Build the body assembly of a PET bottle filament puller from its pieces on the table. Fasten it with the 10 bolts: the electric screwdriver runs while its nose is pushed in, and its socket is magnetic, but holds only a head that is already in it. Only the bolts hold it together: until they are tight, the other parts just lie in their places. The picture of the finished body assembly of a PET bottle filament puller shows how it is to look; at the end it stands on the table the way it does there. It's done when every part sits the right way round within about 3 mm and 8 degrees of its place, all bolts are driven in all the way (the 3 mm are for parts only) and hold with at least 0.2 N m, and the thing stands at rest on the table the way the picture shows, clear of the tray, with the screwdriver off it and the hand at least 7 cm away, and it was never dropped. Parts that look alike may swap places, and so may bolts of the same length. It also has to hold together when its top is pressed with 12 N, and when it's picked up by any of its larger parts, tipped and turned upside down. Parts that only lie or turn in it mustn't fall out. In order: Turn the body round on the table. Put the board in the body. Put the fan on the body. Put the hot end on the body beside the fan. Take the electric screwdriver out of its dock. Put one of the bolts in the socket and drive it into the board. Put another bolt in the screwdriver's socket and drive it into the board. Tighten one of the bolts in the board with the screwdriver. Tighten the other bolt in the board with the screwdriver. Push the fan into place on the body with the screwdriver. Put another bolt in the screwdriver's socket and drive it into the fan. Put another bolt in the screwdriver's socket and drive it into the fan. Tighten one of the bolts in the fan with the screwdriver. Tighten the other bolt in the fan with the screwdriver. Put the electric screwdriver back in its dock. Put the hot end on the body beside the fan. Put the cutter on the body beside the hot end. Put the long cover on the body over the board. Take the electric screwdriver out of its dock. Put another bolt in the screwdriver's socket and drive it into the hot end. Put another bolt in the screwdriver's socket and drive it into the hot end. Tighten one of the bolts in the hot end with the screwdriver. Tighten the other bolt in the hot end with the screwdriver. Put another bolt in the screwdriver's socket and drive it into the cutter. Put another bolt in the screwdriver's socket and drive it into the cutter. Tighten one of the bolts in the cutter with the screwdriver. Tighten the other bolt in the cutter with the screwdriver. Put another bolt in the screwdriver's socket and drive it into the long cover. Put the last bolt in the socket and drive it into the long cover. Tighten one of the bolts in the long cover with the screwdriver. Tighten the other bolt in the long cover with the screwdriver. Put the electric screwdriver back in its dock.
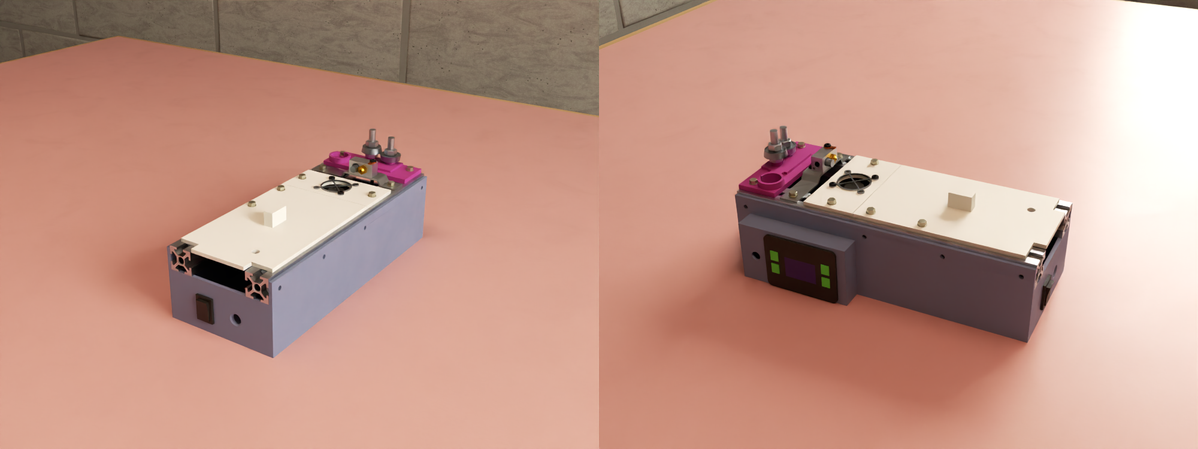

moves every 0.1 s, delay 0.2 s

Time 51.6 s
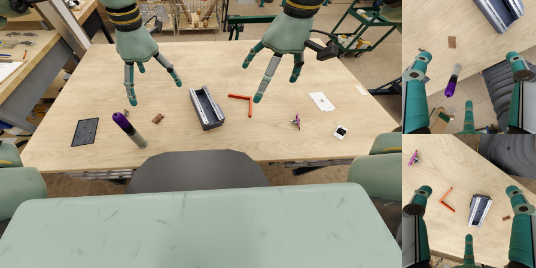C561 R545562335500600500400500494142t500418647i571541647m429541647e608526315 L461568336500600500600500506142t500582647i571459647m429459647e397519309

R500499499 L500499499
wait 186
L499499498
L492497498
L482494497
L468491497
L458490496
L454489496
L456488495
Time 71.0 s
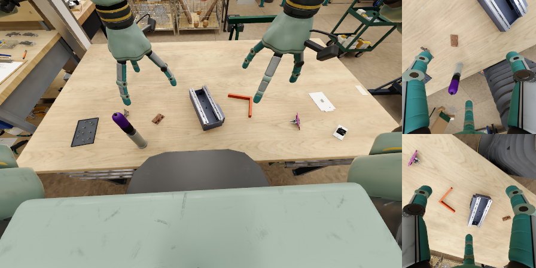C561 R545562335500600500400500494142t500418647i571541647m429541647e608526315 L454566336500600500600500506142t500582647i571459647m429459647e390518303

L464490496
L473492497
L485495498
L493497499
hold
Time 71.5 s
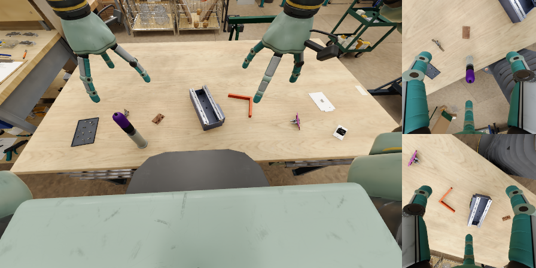C561 R545562335500600500400500494142t500418647i571541647m429541647e608526315 L437562334500600500600500506142t500582647i571459647m429459647e381516294

hold
hold
hold
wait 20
R496503501500499500500
R490509506500498500500
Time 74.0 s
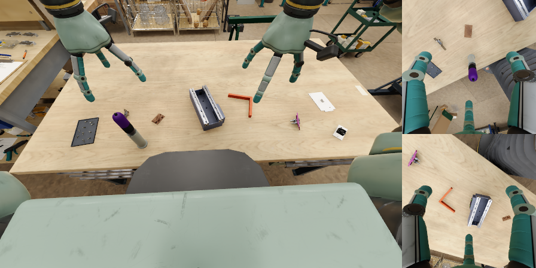C561 R545562335500600500400500494142t500418647i571541647m429541647e608526315 L436562334500600500600500506142t500582647i571459647m429459647e380516293

R481518513500497500500
R474526519500496500500
R469533522501494500500
R465536523501493500500
R463537525501493500500
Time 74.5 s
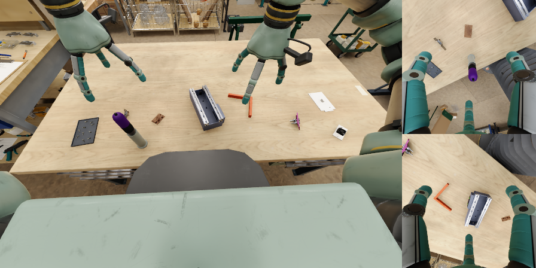C561 R538569340500600499401500490142t500418647i571541647m429541647e603529320 L436562335500600500600500506142t500582647i571459647m429459647e380516294

R462537526500493500500
R462538526500493500500
R461539527501493501500
R461539527501494501500
R462538526501494501500
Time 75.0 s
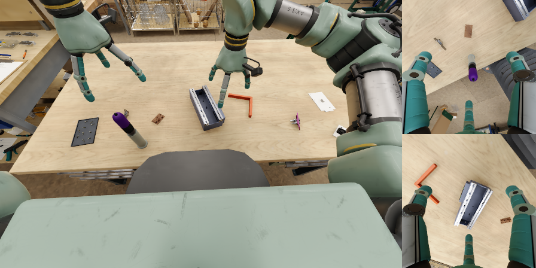C561 R519589353501600499403500477142t500418647i571541647m429541647e584541330 L436562334500600500600500506142t500582647i571459647m429459647e381516293

R465534524501494500500
R469530521501494500500
R475523517501495500500
R482517512501496501500
R490510508
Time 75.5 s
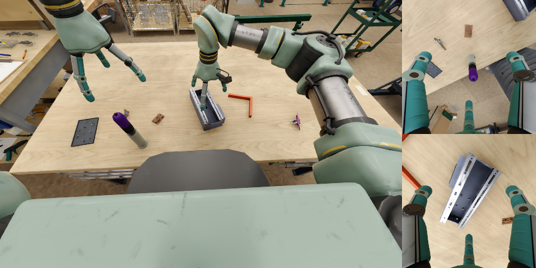C561 R504603363501600499405501469142t500418647i571541647m429541647e569548334 L436562334500600500600500506142t500582647i571459647m429459647e381516293

hold
hold
hold
hold
hold
hold
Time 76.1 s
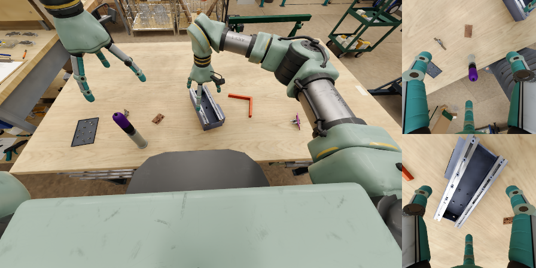C561 R500607366500600500406500467142t500418647i571541647m429541647e563551335 L436562334500600500600500506142t500582647i571459647m429459647e381516293

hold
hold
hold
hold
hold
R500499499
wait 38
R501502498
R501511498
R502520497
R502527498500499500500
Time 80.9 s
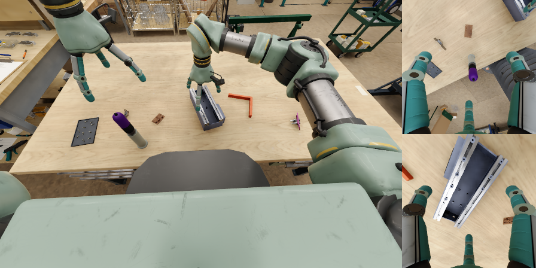C561 R500608366500600500406500467142t500418647i571541647m429541647e563551335 L436562334500600500600500506142t500582647i571459647m429459647e381516293

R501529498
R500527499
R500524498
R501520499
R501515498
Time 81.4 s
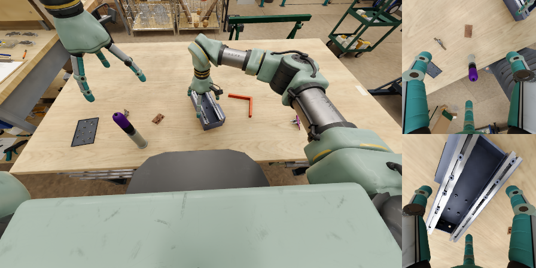C561 R500620366500600500406500466142t500418647i571541647m429541647e563559334 L436562334500600500600500506142t500582647i571459647m429459647e381516293

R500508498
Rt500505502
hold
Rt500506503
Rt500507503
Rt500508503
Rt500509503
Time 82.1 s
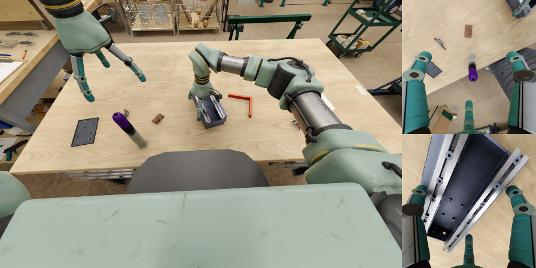C561 R500625366501600501406501466142t500416646i571541647m429541647e563563333 L436562334500600500600500506142t500582647i571459647m429459647e381516293

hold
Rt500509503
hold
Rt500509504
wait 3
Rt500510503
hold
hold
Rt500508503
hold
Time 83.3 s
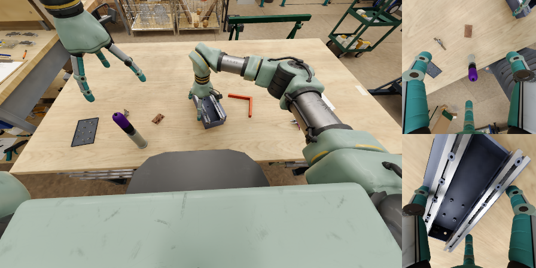C561 R500625366501600501406501466142t500418647i571541647m429541647e562562333 L436562334500600500600500506142t500582647i571459647m429459647e380516293

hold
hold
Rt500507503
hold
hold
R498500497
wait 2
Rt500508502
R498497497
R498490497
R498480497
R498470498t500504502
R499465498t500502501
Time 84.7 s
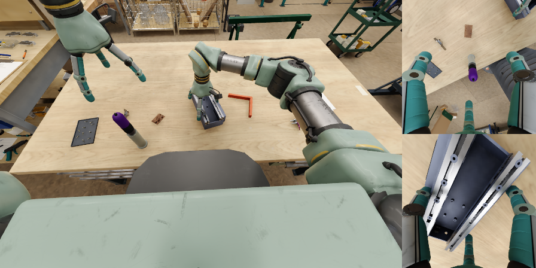C561 R500624366500600500406501466142t500422648i571541647m429541647e562562333 L436562334500600500600500506142t500582647i571459647m429459647e381516293

R499464498
R501469498t500496499
R502475498t500494498
R502482499
hold
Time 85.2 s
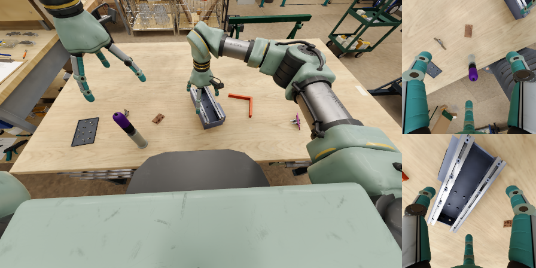C561 R500610365500600500406500466142t500422648i571541647m429541647e563553335 L436562334500600500600500506142t500582647i571459647m429459647e381516293

R501495499
hold
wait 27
R501502499
R503510500
R504519502
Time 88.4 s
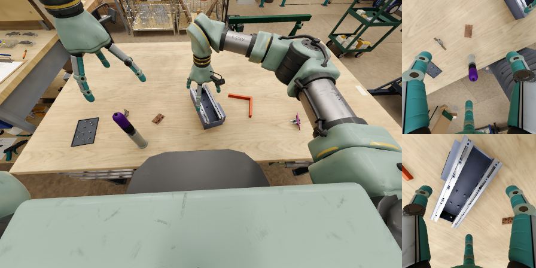C561 R500607365500600500406500466142t500418647i571541647m429541647e563550335 L436562334500600500600500506142t500582647i571459647m429459647e381516293

R504526502
R503529502
R503529500
R502526499
R502522499
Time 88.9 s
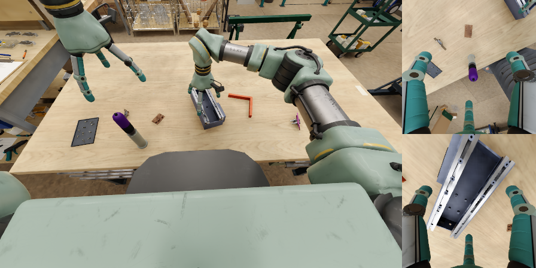C561 R501617366500600500406500466142t500418647i571541647m429541647e564556334 L436562334500600500600500506142t500582647i571459647m429459647e381516293

R501517499
R501509499
hold
hold
hold
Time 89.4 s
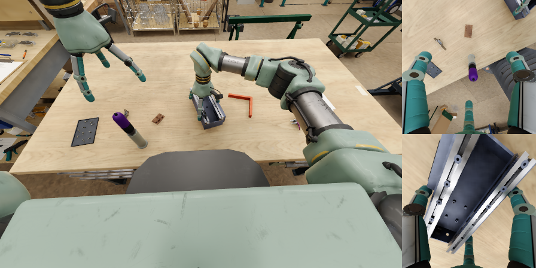C561 R501626366500600500406500466142t500418647i571541647m429541647e563562333 L436562334500600500600500506142t500582647i571459647m429459647e381516293

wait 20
Rt500503500i497499500m503499500
Rt500505500i496498500m504498500
Ri496498500m504498500
Ri498499501m502499501
Rt500510503i486492504m514492504
Rt500521504i471483504m529483504
Rt500531502i459476500m541476500
Rt500527502i473481500m527481500
Rt500531500i483479498m517480498
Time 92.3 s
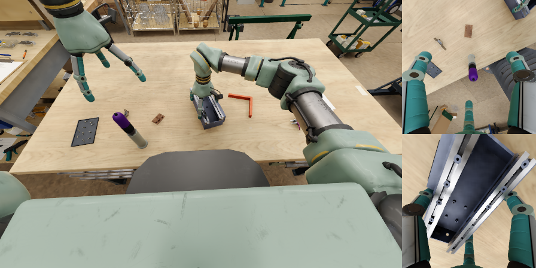C561 R501626366500600500406500466116t500427648i553535650m448534650e563562333 L436562334500600500600500506142t500582647i571459647m429459647e381516293

Rt500535500i489476498m511476498
Rt500531501i489473497m511474497
R500499499500500500500i490472498m510472498
Ri491472498m508472498
Ri493472498m507472498
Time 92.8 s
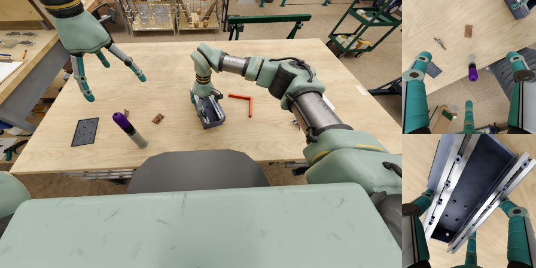C561 R501626366499600500406499466105t500427647i543534650m458534650e564563333 L436562334500600500600500506142t500582647i571459647m429459647e381516293

R501499499i494472498m506472498
Ri495472498m505472498
Ri496471498m503471498
Ri498471498m502471498
Ri499471498m501471498
Rt500534503i500470498m500471498
hold
hold
hold
Rm500471497
hold
hold
Rt500535503
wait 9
Rt500536503
hold
hold
hold
Ri500471498
hold
hold
hold
hold
hold
hold
R502495499
R501487499t500537503
R501478499i500471497e498490502
R500470498
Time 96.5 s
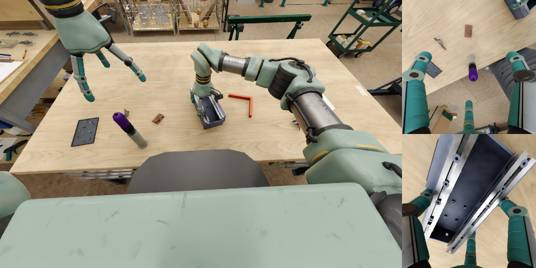C561 R501626366499600499406499466106t500426646i544533650m457532650e564563333 L436562334500600500600500506142t500582647i571459647m429459647e381516293

R501468497501497499500
R502471497500493499500
R503479497500488499500
R504488496500483500500
R505494495500480500500
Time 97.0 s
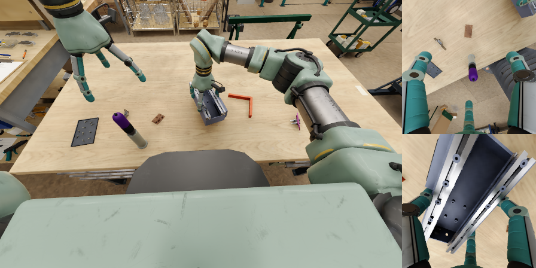C561 R501615366500600500407500463106t500425646i543532650m457532650e564557334 L436562334500600500600500506142t500582647i571459647m429459647e381516293

R506497495500478500500
R506497495500478499500
R505497495501478499500
R505497495501478499500
R505497495501478500500
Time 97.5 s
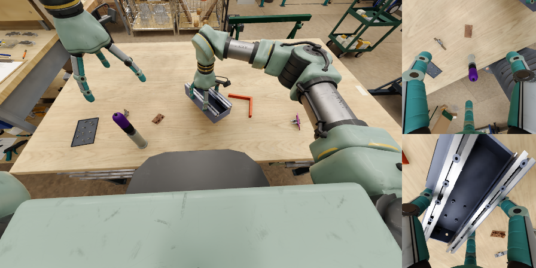C561 R503613364499600499423499436106t500425646i544532650m456532650e567553334 L436562334500600500600500506142t500582647i571459647m429459647e381516293

R505497495500478500500m500472498
R505497495500478500500
R505497495500478499500
R505497495501478499500
R505497494501478499500
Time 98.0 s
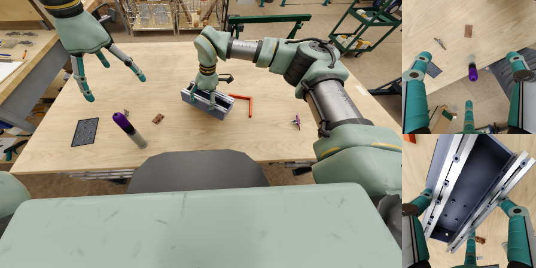C561 R505613363500600499450499414106t500425646i544532650m456532650e569551334 L436562334500600500600500506142t500582647i571459647m429459647e381516293

R505497495501478500500
R505497495501478500500
R505497495500478500500
R506497495500478500500
R506497495501479500500
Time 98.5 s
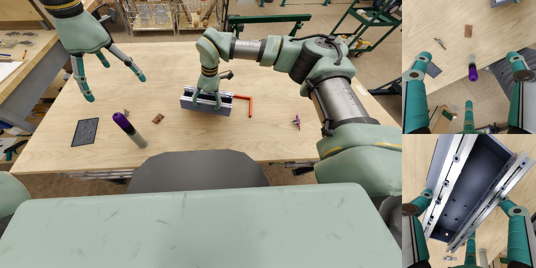C561 R507613361500600500483500401106t500425646i544532650m456532650e572548333 L436562334500600500600500506142t500582647i571459647m429459647e381516293

R505500495501481500500
R503509495501485500500
R502518497501489500500
R501524498
R501522499
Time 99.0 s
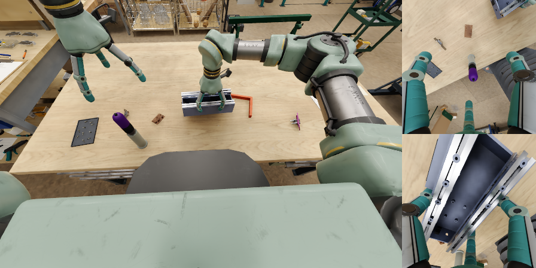C561 R509615359500600500515500401106t500425646i544532650m456532650e574547333 L436562334500600500600500506142t500582647i571459647m429459647e381516293

R501516499
R501510499
R501506499
R501504498
hold
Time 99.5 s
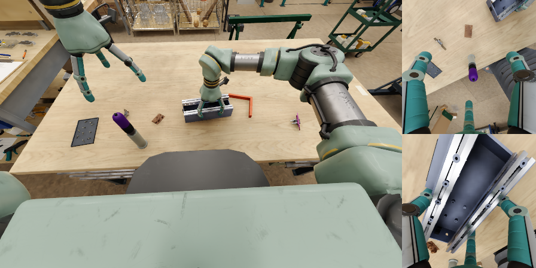C561 R509625359500600500520500402106t500425646i544532650m456532650e573553333 L436562334500600500600500506142t500582647i571459647m429459647e381516293

hold
hold
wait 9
R501502499500500500500t500519504i497489500m503489500
Rt500501500i499500500m500500501
Rt500499500i502501500m498501500
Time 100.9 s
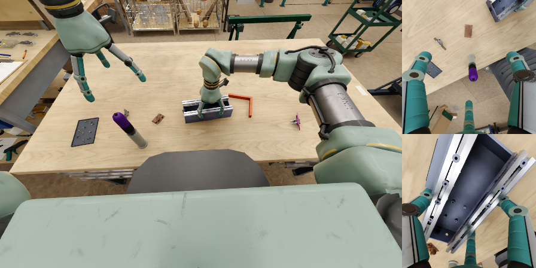C561 R509626359500600500519500402106t500425646i544532650m456532650e573554333 L436562334500600500600500506142t500582647i571459647m429459647e381516293

Rt500498500i503501501m497501501
Rt500498500i504500500m497500500
Ri503500500
R501500498t500496500i512503500m488503500
Rt500495501i520506499m481506499
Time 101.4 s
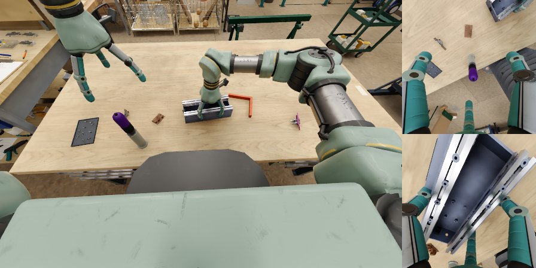C561 R509626359500600500520500402114t500420645i546535650m454535651e573554333 L436562334500600500600500506142t500582647i571459647m429459647e381516293

Rt500497501i519506497m480506497
Rt500499501i513504497m487504497
Rt500501500m493502497
Rt500503500i504501498m496501498
Rt500503501i502500499
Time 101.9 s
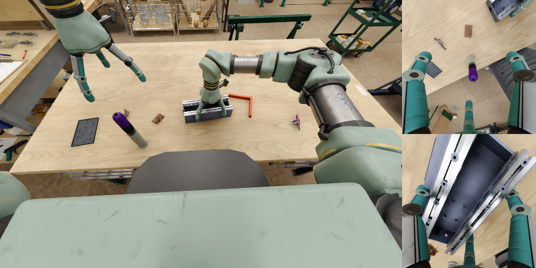C561 R509627359500600500519500402142t500415646i567540648m434540649e573555333 L436562334500600500600500506142t500582647i571459647m429459647e381516293

Rm498500499
R501494499
R500487499
R500479499
R500473499
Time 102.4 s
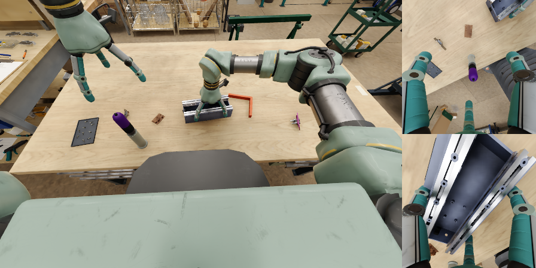C561 R509626359500600500519500402142t500418647i571541647m429541647e573554333 L436562334500600500600500506142t500582647i571459647m429459647e381516293

R501469499
R501466500
R502468500
R502474500
R502483498
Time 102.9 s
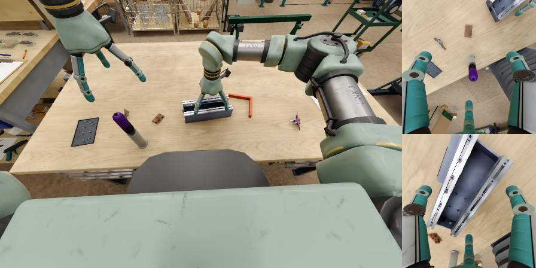C561 R509613359500600500519500402142t500418647i571541647m429541647e574547333 L436562334500600500600500506142t500582647i571459647m429459647e381516293

hold
R501496499
hold
hold
hold
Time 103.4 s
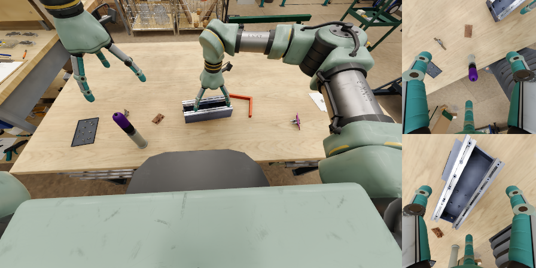C561 R509608359500600500520500402142t500418647i571541647m429541647e574542333 L436562334500600500600500506142t500582647i571459647m429459647e381516293

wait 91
B500508500
B499522500
B499536499
B499545499
B499546500
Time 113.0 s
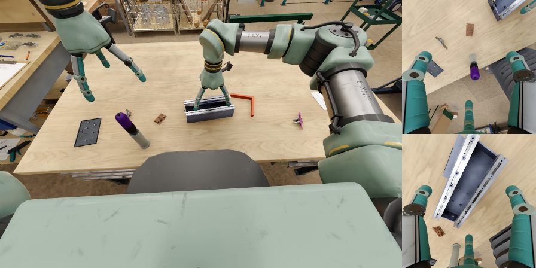C561 R506608359499600500519500402142t500418647i571541647m429541647e571542333 L434562334499600500600501506142t500582647i571459647m429459647e378516293

B499539500
B500526500
hold
hold
hold
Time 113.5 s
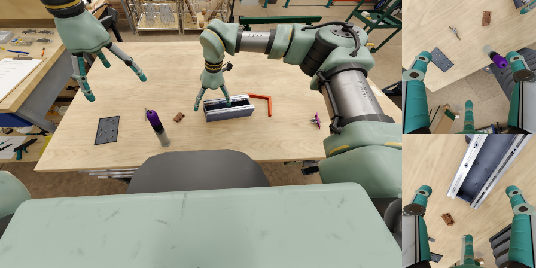C560 R512611357501600500519500402142t500418647i571541647m429541647e579545330 L439566332501600500600499506142t500582647i571459647m429459647e386519292

hold
L494500498
hold
hold
hold
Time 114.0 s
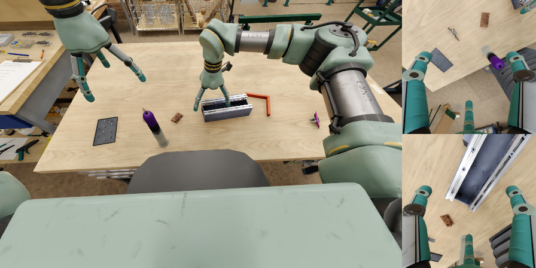C560 R512610357500600500519500402142t500418647i571541647m429541647e577544331 L439564333500600500600500505142t500582647i571459647m429459647e383518292

hold
hold
hold
hold
hold
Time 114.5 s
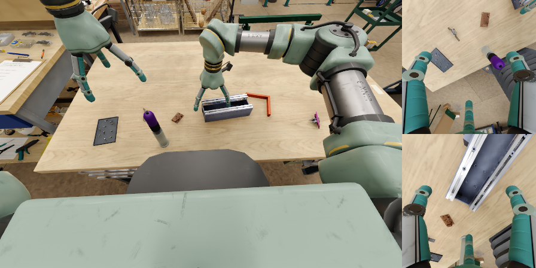C560 R513610357500600500519500402142t500418647i571541647m429541647e577544331 L440564333500600500600500505142t500582647i571459647m429459647e383518293

hold
hold
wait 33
L499499499
L491499498
L480498497
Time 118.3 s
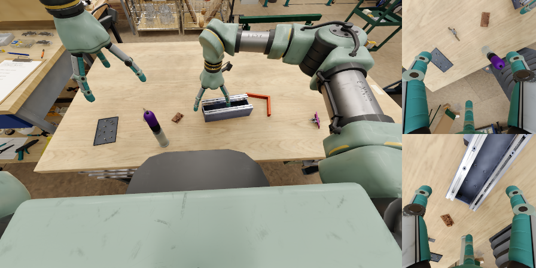C560 R513610357500600500519500402142t500418647i571541647m429541647e577544331 L440564333500600500600500505142t500582647i571459647m429459647e384518293

L467498495
L457498495
L449499495
L447499496
L451499496
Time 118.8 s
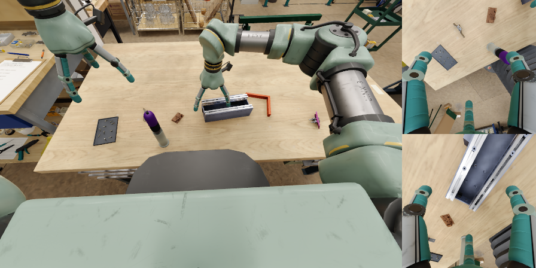C560 R513610357500600500519500402142t500418647i571541647m429541647e577544331 L429564332500600500600500505142t500582647i571459647m429459647e378519286

L458498497
L469498498
L480498498
L491498498
L497498499
